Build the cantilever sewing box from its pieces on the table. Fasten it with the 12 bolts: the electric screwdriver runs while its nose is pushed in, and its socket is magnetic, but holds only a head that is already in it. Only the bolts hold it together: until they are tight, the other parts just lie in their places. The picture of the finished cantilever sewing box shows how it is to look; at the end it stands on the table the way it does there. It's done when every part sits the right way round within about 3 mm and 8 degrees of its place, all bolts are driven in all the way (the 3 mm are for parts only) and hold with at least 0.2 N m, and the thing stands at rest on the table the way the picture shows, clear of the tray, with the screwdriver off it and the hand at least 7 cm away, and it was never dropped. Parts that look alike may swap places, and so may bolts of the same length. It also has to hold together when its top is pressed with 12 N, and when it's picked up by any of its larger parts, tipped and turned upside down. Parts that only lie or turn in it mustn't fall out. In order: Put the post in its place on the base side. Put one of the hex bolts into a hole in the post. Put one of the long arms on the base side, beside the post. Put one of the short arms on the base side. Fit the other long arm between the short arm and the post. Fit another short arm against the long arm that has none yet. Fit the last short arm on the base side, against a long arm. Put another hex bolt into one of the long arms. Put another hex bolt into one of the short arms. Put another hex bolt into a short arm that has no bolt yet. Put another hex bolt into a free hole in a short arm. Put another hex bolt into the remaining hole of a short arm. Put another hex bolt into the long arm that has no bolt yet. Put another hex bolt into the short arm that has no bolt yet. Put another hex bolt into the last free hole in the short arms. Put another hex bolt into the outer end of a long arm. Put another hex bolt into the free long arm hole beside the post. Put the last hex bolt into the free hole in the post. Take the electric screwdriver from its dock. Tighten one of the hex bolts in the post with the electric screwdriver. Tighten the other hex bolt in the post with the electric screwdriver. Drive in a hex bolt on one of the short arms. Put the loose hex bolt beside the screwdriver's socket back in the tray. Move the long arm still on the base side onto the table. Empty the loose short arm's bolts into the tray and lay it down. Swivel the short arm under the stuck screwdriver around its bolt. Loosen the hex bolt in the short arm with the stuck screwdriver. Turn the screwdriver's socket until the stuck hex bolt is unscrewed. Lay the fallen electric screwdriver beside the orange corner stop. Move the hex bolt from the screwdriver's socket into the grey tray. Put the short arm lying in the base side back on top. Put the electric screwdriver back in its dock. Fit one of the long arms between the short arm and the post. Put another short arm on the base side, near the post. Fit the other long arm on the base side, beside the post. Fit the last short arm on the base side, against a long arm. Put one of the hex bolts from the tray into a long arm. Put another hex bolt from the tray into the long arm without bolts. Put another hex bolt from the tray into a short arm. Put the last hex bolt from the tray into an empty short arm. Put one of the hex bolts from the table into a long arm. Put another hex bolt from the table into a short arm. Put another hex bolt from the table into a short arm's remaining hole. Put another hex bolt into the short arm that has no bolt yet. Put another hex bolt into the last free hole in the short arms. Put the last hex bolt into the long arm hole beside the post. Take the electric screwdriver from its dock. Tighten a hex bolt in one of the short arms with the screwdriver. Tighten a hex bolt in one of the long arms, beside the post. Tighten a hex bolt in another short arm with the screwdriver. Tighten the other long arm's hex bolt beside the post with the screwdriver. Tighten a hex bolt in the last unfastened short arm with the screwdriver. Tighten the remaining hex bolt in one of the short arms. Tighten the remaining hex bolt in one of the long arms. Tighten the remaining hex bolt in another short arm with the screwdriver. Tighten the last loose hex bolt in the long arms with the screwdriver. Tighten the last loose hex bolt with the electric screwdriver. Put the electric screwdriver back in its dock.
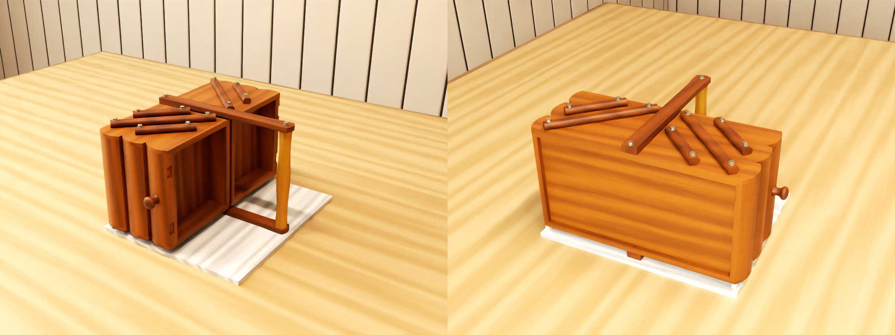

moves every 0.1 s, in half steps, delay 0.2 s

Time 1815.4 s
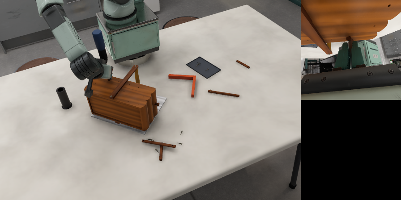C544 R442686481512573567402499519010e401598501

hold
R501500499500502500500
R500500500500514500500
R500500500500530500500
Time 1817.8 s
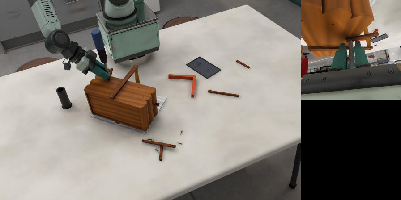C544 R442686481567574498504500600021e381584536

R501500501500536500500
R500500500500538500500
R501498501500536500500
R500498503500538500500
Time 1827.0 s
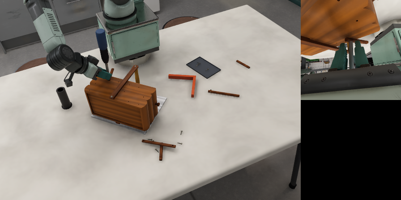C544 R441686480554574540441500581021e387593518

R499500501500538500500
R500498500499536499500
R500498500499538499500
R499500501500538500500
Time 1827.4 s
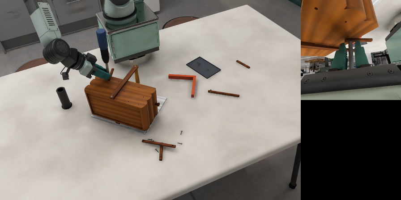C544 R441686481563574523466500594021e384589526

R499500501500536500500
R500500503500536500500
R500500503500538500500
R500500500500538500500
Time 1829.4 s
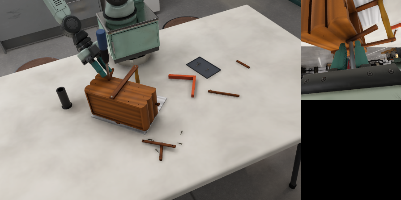C544 R441686482553574459560500580021e378582550

hold
hold
hold
hold
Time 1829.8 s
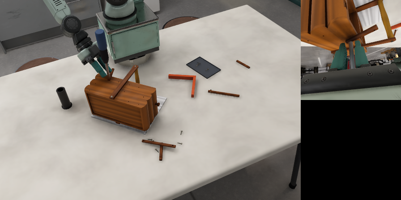C544 R441686482553574459560500580021e378582550

hold
hold
hold
hold
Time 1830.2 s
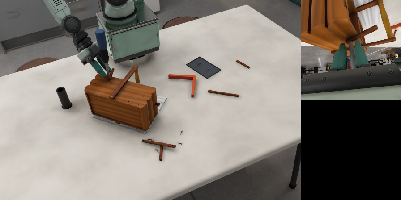C544 R441686482553574459560500580021e378582550

hold
hold
hold
hold
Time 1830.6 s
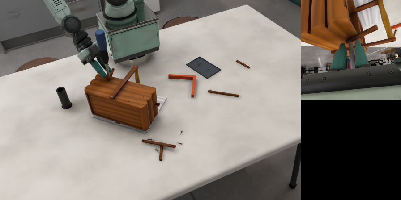C544 R441686482553574459560500580021e378582550

hold
hold
hold
hold
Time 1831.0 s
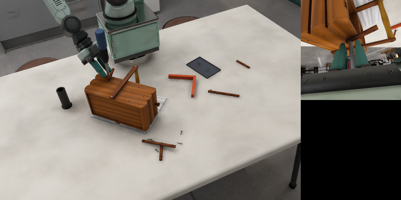C544 R441686482553574459560500580021e378582550

hold
R500500500500500500479
hold
hold
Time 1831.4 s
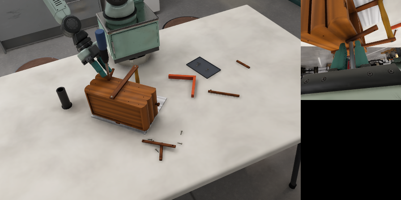C544 R441686482553574459560500580021e378582550

hold
R500500500500498500500
R501500499500484500500
R502500496500468500500
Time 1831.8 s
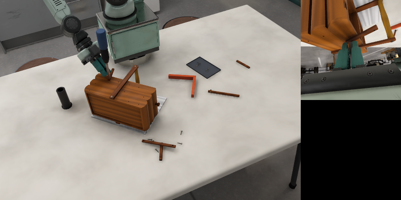C544 R441686482553574460560500580010e378582550

R502500496499462499500
R503500497499462499500
R503500497500462500500
R503500497500462500500
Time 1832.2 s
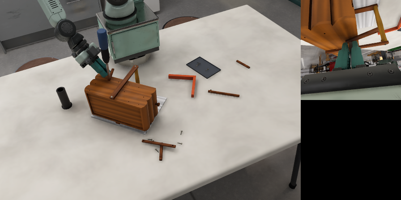C544 R441686481562574475538500593010e379582545

R503500497499464499500
R503500497499464499500
R503500497497462500500
R503500497499462499500
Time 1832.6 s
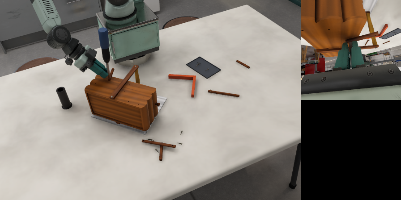C544 R441686481567574494510499599010e380584538

R504500499499464499500
R504500499500462500500
R506500497500462500500
R504500499500462500500
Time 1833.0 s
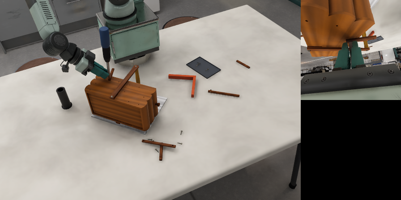C544 R441686481566574513481500598010e382588531

R504500499499462499500
R504500499500462497500
R504500499501462499500
R504500499500462500500
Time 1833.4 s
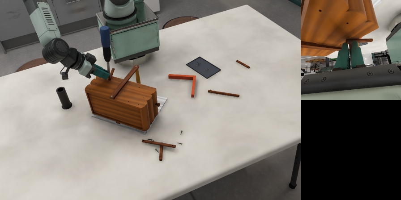C544 R441685480560574531454500589010e384592523

R504500502500462500500
R504500502500460500500
R504500502501462499500
R504502502501462499500
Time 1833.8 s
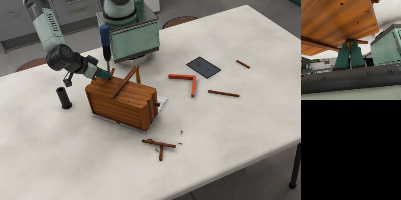C544 R441685480548574547430500571010e389595514

R504502502500462500500
R504502502499462499500
R503502503501462499500
R504502504501462499500
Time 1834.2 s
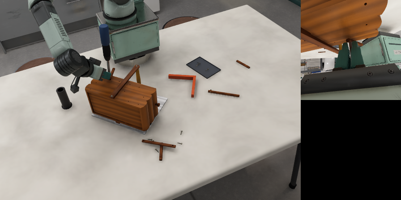C544 R441685479533575558413500549000e394597508

R504502504500460500500
R500500500500508500500
hold
hold
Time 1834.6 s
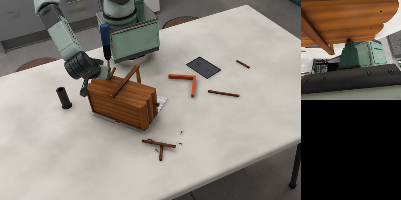C544 R441685479523574563406500534000e397598504

hold
hold
hold
hold
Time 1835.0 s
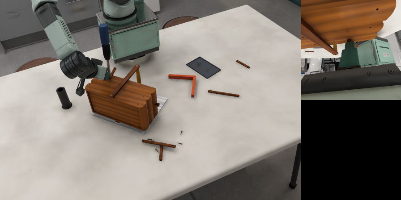C544 R441685479526574562408500539000e396598505

hold
hold
hold
hold
